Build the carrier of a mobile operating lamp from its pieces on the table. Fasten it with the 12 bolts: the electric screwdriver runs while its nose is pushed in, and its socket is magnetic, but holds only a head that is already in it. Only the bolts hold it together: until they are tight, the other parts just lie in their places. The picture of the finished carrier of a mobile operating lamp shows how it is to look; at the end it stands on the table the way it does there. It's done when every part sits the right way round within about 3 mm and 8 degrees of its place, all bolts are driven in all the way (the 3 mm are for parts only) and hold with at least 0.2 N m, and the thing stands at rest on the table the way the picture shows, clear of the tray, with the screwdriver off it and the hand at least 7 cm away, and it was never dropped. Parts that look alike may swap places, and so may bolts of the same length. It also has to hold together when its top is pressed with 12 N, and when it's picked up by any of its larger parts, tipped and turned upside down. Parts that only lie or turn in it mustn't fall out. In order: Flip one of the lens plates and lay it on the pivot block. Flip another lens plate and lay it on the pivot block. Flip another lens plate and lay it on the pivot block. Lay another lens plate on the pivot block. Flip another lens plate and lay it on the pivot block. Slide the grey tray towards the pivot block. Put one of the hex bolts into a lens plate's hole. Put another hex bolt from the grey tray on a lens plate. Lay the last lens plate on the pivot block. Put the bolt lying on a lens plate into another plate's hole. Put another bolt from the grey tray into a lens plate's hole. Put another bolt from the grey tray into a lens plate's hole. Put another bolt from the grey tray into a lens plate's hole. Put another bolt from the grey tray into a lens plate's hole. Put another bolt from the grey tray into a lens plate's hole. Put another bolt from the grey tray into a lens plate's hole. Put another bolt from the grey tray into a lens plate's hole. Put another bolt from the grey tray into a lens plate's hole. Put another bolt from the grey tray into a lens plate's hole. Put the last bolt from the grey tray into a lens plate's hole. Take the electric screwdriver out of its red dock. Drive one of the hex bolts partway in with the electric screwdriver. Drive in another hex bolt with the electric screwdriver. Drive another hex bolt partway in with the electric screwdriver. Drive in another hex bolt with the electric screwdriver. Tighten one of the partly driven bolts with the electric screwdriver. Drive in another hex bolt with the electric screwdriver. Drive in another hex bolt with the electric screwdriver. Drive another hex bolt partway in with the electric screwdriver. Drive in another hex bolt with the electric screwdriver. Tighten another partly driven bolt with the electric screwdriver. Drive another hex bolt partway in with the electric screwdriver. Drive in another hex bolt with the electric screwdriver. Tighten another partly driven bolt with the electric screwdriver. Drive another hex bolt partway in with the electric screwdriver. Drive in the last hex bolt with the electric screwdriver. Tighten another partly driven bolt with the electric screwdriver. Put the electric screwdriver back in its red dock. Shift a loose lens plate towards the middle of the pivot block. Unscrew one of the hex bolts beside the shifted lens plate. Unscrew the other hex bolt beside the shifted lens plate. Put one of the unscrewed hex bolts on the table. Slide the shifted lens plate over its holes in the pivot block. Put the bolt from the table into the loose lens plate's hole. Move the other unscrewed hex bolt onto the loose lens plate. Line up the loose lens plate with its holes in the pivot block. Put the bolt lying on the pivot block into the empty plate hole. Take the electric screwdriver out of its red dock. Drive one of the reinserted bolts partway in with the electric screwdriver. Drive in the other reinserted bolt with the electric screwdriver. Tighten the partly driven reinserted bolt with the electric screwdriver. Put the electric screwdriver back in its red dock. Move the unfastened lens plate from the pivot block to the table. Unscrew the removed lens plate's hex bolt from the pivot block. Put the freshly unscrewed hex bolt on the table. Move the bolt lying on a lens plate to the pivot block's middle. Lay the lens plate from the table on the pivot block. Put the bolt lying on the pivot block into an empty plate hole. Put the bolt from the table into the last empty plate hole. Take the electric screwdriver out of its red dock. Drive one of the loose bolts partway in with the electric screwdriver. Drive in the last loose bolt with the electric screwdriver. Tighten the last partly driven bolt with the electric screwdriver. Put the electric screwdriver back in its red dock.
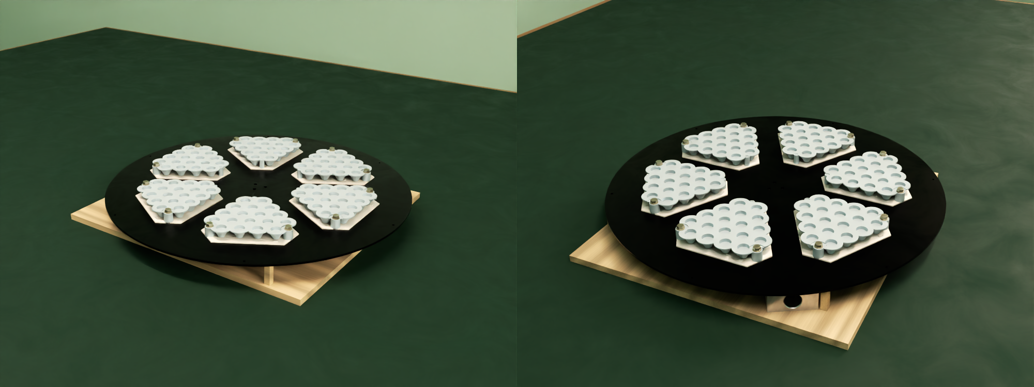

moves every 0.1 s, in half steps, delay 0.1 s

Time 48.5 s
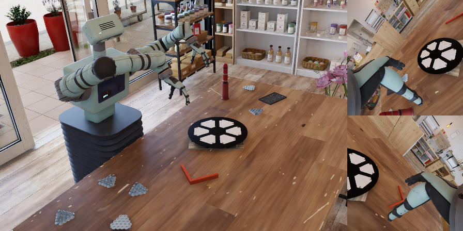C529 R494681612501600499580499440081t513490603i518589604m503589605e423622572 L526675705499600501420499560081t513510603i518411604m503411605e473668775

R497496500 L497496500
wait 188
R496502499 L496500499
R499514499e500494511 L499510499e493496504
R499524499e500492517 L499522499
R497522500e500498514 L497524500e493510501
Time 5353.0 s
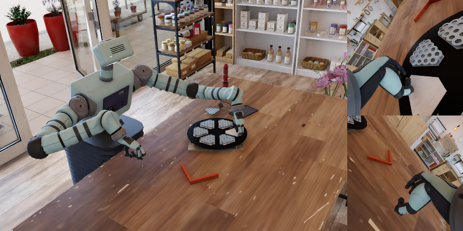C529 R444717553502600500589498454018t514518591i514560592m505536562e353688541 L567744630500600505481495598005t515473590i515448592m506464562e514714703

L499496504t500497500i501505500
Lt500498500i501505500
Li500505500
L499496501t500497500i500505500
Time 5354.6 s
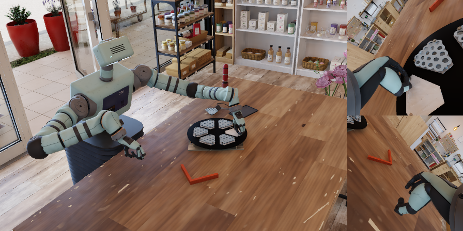C529 R444717553502600500589498454018t514518591i514560592m505536562e353688541 L568744630498600505448495585000t515467590i515453592m506463557e513715708

L499498504500448500500
L499498501499448499500
L497498503499448499500m500499499
L497496503500448500500t500497498
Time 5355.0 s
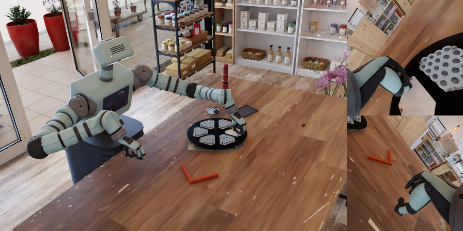C529 R444717553502600500589498454018t514518591i514560592m505536562e353688541 L568744631497600503419496558000t515467590i516454592m506463555e513716708

L497496500500448500500
L497498500500448500500
L497496500500448500500
L497496500500448500500
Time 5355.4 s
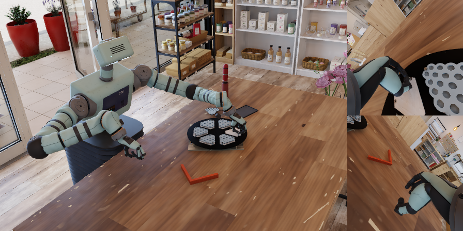C529 R444717553502600500589498454018t514518591i514560592m505536562e353688541 L568744632496600501403495522000t514468590i516454592m506462554e513716703

L497496500501448499500
L497496500501448499500i501503498
L496498501500448500500t501497499
L497498503500448500500i500502499
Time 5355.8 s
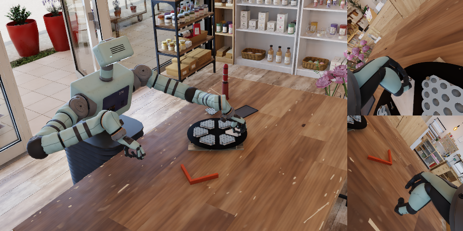C529 R444717553502600500589498454018t514518591i514560592m505536562e353688541 L567744632496600499402496482000t515466589i516456590m506462554e511717694

L499496501500512500500
L499496501
hold
Lt500497499
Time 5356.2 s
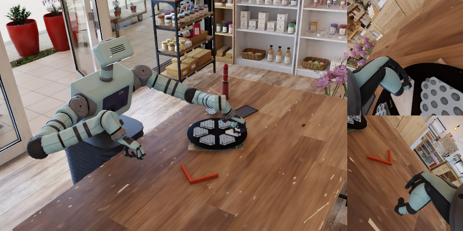C529 R444717553502600500589498454018t514518591i514560592m505536562e353688541 L567744632496600499401496487000t515466589i516456590m506462554e511717695

hold
hold
hold
hold
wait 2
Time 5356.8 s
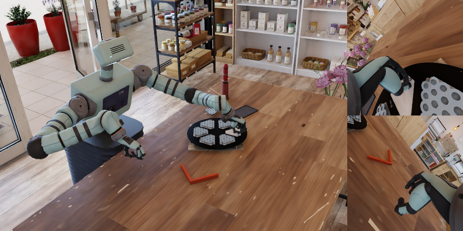C529 R444717553502600500589498454018t514518591i514560592m505536562e353688541 L567744632496600500401496487000t515465590i516456591m506462554e511717695

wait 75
L499496501501500499500t500501500i500499500m500500502
Lt500506501i499494501m500502504
Lt500509501i499491501m500501504
L497496503t500508501i499492501
Lt500506500m500500502
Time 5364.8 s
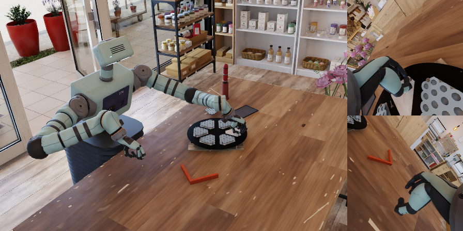C529 R444717553502600500589498454018t514518591i514560592m505536562e353688541 L567744632496600500401496487002t515471590i515450591m506464558e511717695

Lt500503500m499500504
hold
hold
hold
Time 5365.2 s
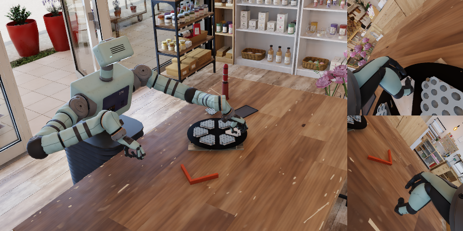C529 R444717553502600500589498454018t514518591i514560592m505536562e353688541 L567744632496600500401496487007t515475590i515446592m505464562e511717695

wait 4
L499498501
L500500503
L500500503
hold
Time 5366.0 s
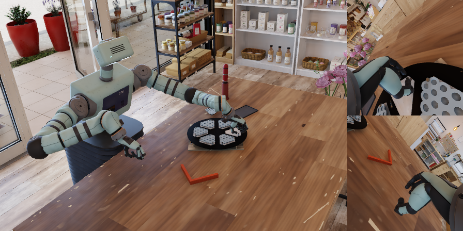C529 R444717553502600500589498454018t514518591i514560592m505536562e353688541 L568744632496600500401496487007t515475590i515446592m505464562e511717695

hold
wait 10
L499496501500508500500
L499496501500522500500
L497498503500540500500
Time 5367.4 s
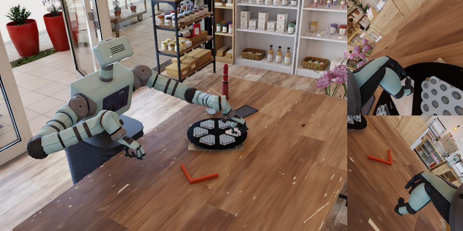C529 R444717553502600500589498454018t514518591i514560592m505536562e353688541 L568744632496600501400496495007t515475590i515446592m505464562e511717696

L497498503500558500500
L497498503500568500500
L499496501500572500500
L499496501499572501500
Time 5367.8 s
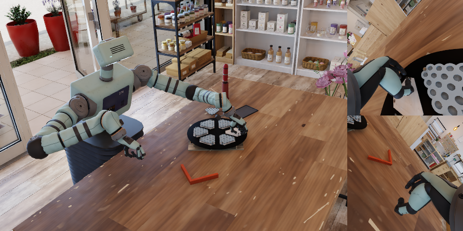C529 R444717553502600500589498454018t514518591i514560592m505536562e353688541 L568745631497600504410496543007t515475590i515446592m505464562e513717705

L499496501499572501500
L500496503499572501500
L499496501499570501500
L500496500497562500500
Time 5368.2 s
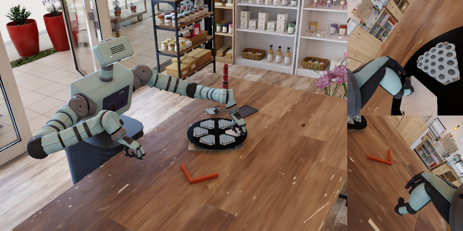C529 R444717553502600500589498454018t514518591i514560592m505536562e353688541 L568745630498600505446495584007t515475590i515446592m505464562e513715708

L500496500499548499500
L499496501500530500500
L497496503500514500500
hold
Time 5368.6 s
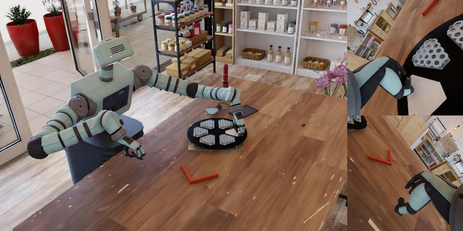C529 R444717553502600500589498454018t514518591i514560592m505536562e353688541 L568745630500600505469496595007t515475590i515446592m505464562e514714706

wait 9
Lt500499500i500502500
L500496500t500495500i500505500
hold
Li501506500
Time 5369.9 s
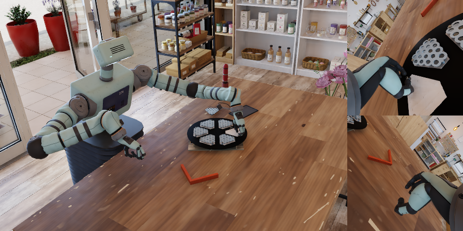C529 R444717553502600500589498454018t514518591i514560592m505536562e353688541 L568745630500600505469496595004t515473590i515449592m505464562e514714706

Li501506499
Lt500498500i501506499
Lt500498500i501505499
Lt500497500i500501500
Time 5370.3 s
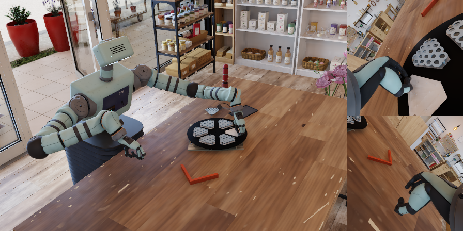C529 R444717553502600500589498454018t514518591i514560592m505536562e353688541 L568745630500600505469496595000t515470590i516454592m505464562e514714706

Lt500500499i500501499
Lt500498498i500504498m500500499
Lt501497498i501505497m501500497
hold
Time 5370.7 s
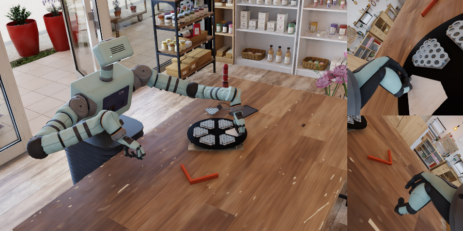C529 R444717553502600500589498454018t514518591i514560592m505536562e353688541 L568745630500600505469496595000t515469590i516455592m505464561e514714706

Lm500500497
Lm500500497
hold
Lm500500497
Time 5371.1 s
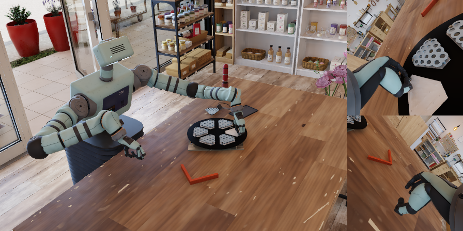C529 R444717553502600500589498454018t514518591i514560592m505536562e353688541 L568745630500600505469496595000t515469590i516455592m505464557e514714706

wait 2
L497498503m500499499
Lm500499499
L499498504500498500500
L499498504500490500500
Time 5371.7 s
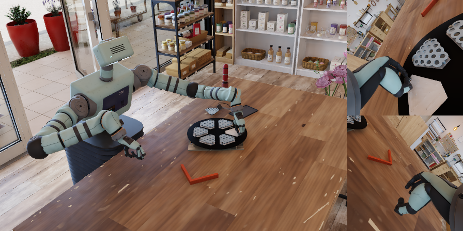C529 R444717553502600500589498454018t514518591i514560592m505536562e353688541 L568745630500600505468496595000t515469590i516455592m505463554e514714706

L499498504500480500500t500497499
L499498504500466500500
L499498504500452500500
L497498503500446500500
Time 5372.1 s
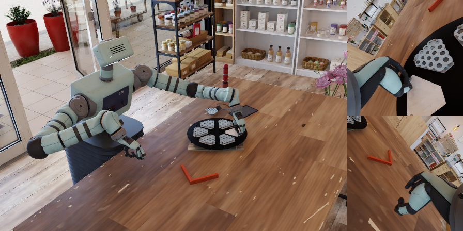C529 R444717553502600500589498454018t514518591i514560592m505536562e353688541 L568745630499600505450495586000t515469590i516454592m505463554e513715708

L497500503500446500500
L499498504500446500500
L499498504500446500500
L499498501499446499500
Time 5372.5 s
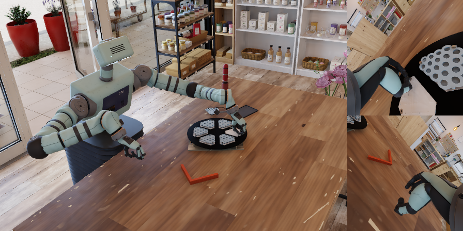C529 R444717553502600500589498454018t514518591i514560592m505536562e353688541 L568745631497600504419495559000t514469590i516455592m505463554e513715708

L499498501499446499500
L497498500500446500500
L497498500501446499500
L497498500501448499500
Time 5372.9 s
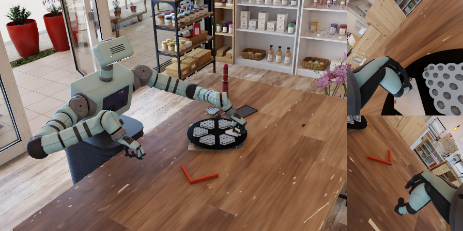C529 R444717553502600500589498454018t514518591i514560592m505536562e353688541 L568745632496600502402496521000t514469590i516455592m505463554e513716702

L497498500500446500500
L496498501500446500500
L497498500501446501500t502496498
L497498500501446501500
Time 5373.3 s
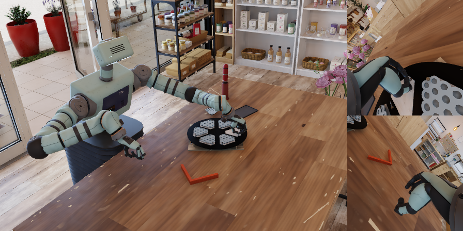C529 R444717553502600500589498454018t514518591i514560592m505536562e353688541 L568744633496600500402496480000t514470590i516455591m505463554e511716692

L497498503501446499500
L497498503501446499500
L496498501501448499500e486476443
L496498499500456500500i500503499
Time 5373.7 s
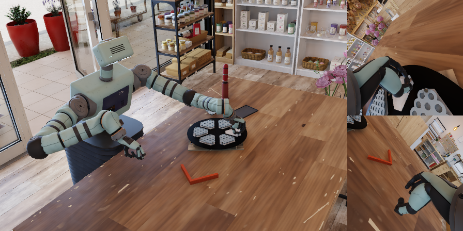C529 R444717553502600500589498454018t514518591i514560592m505536562e353688541 L567744633496600498418496443000t515470590i516456591m505463554e508714680

L497498500500468500500
L497498500500482500500
L496498501
L496498501500498500500
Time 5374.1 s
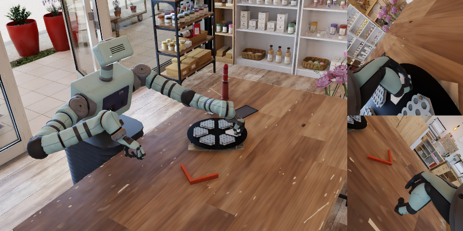C529 R444717553502600500589498454018t514518591i514560592m505536562e353688541 L567744633497600498432496427000t515469590i516455592m505463554e506711675

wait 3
Li501504498
hold
Lt500498499i500502499
Lt500499500i500501500
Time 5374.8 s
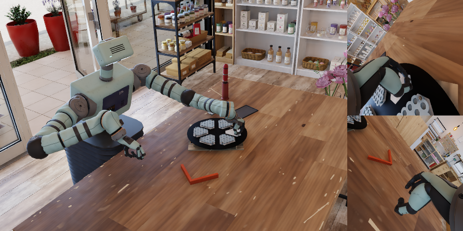C529 R444717553502600500589498454018t514518591i514560592m505536562e353688541 L567744632497600498432496427000t515469590i516455592m505463554e506711674

Lt500501500i500499500
Lt500502500i500498500
Lt500503500i499497500
Lt500504500i499497500
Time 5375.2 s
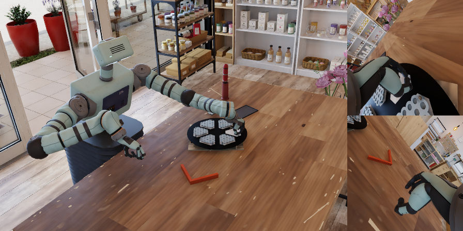C529 R444717553502600500589498454018t514518591i514560592m505536562e353688541 L566745632497600498432496427000t515470590i516454592m505463554e506711674

Lt500506500i499491500m500500502
Lt500503500i499491500m500502503
Li499494500m500500505
Li500499500m500500505
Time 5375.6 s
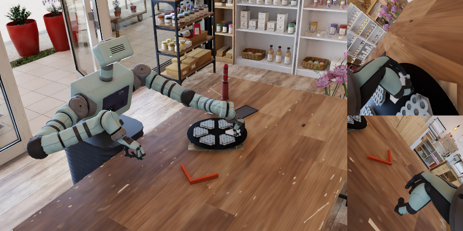C529 R444717553502600500589498454018t514518591i514560592m505536562e353688541 L566745632497600498432496427008t515475590i515446591m505464556e506711674

Lm500499505
hold
Li500501500m500500502
hold
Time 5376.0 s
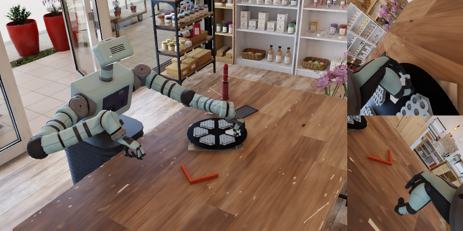C529 R444717553502600500589498454018t514518591i514560592m505536562e353688541 L566745632497600498432496427007t515475590i515446591m505463562e506711674

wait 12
L496496504500506500500
L497496506500522500500
L499496504500540500500
L499498504500560500500
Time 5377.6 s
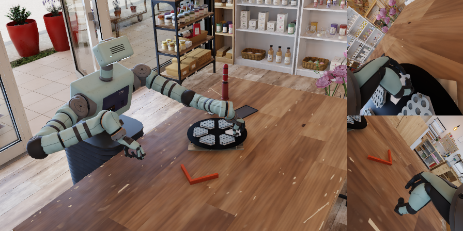C529 R444717553502600500589498454018t514518591i514560592m505536562e353688541 L567745632496600499424496435007t515475590i515446591m505463562e508714679

L499498504499574501500
L499496504499580501500
L499496504499582501500
L499496504499582501500e516494568
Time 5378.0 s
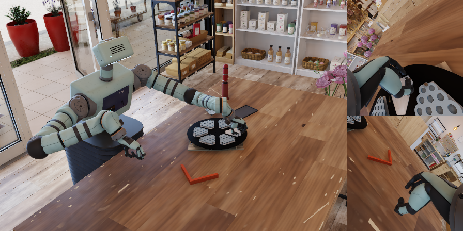C529 R444717553502600500589498454018t514518591i514560592m505536562e353688541 L567745632496600501401496486007t515475590i515446591m505463562e511716696

L500496503499582501500
L500496503499580501500
L500496503497580500500
L500496503497582500500
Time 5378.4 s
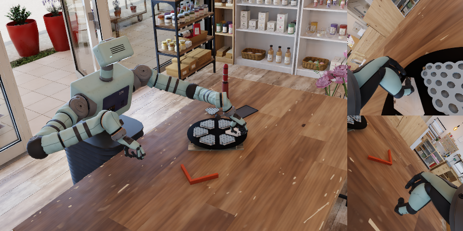C529 R444717553502600500589498454018t514518591i514560592m505536562e353688541 L568745631497600504412495547007t515475590i515446591m505463562e513715707

L501494501499582501500
L501496501499580501500
L500496500499574501500
L499494499497560500500
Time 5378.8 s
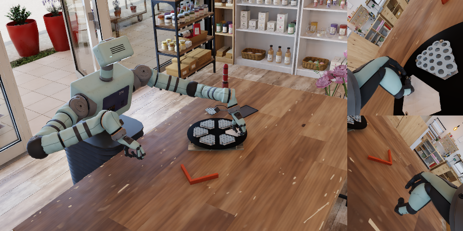C529 R444717553502600500589498454018t514518591i514560592m505536562e353688541 L568745630499600505456495589007t515475590i515446591m505463562e514713707

L497494500497542500500
L497496500500522500500
hold
hold
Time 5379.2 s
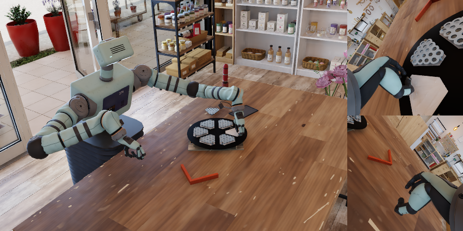C529 R444717553502600500589498454018t514518591i514560592m505536562e353688541 L568744629500600505481496598007t515475590i515446591m505463562e514713704

hold
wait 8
Lt500497500i501504500
L499496504t500496500i501505500
hold
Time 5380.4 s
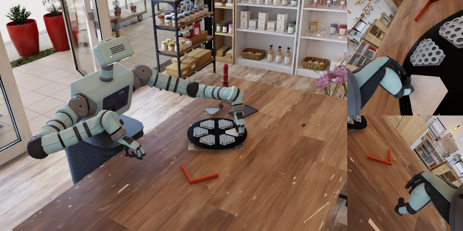C529 R444717553502600500589498454018t514518591i514560592m505536562e353688541 L568744630500600505481495598004t515473590i515449592m505463562e514713704

L499496504i500505500
Li500505500
Lt499498500i500505500
Lt500497501i500500499
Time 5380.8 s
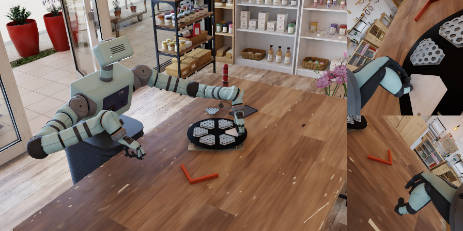C529 R444717553502600500589498454018t514518591i514560592m505536562e353688541 L568744630500600505481495598000t515471590i515453592m505463562e514712704

Lt500496500i500499499
Lt500496500
Lt500496500
Lt500496500
